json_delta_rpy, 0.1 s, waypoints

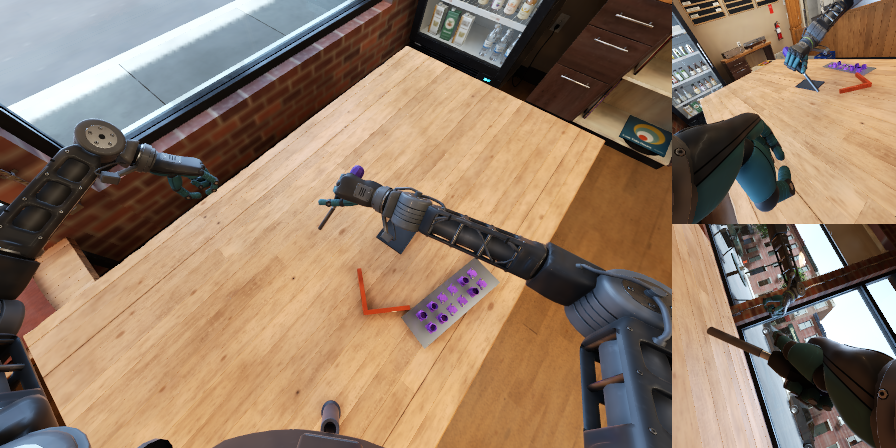R 582 43 163, 62 41 -67, -5 87 49, 0, tips 67 95 79, 21 30 73, 5 27 64, -12 28 61. L 501 400 171, -22 -13 -97, -53 85 0, 3, tips 17 -34 106, 18 -60 108, 7 -44 74, -10 -40 66. Base. Head 7 66. Camera 219 7 709, 41 5 -91, 12 -99 0

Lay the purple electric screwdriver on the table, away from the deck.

{"right": {"position": {"x": -4.5, "y": -4.5, "z": -17.4}, "rotation": {"roll": 3.3, "pitch": 16.0, "yaw": -14.2}, "thumb": {"thumb_x": -2.3, "thumb_y": 0.8, "thumb_z": 0.8}, "index": {"index_x": 0.2, "index_y": -0.1, "index_z": -5.3}, "middle": {"middle_x": 0.0, "middle_y": 2.7, "middle_z": -3.2}, "ring": {"ring_x": 0.0, "ring_y": 3.6, "ring_z": -4.6}}, "left": {"position": {"x": 0.1, "y": 0.1, "z": 0.7}, "rotation": {"roll": -0.4, "pitch": 0.0, "yaw": 0.0}, "thumb": {"thumb_x": -0.1, "thumb_y": -0.4, "thumb_z": 0.4}, "index": {"index_x": 0.5, "index_y": 0.2, "index_z": 0.1}, "middle": {"middle_x": 0.0, "middle_y": -0.1, "middle_z": 0.2}, "ring": {"ring_x": 0.0, "ring_y": -0.5, "ring_z": -0.6}}, "head": {"pan": -0.6, "tilt": 0.0}}
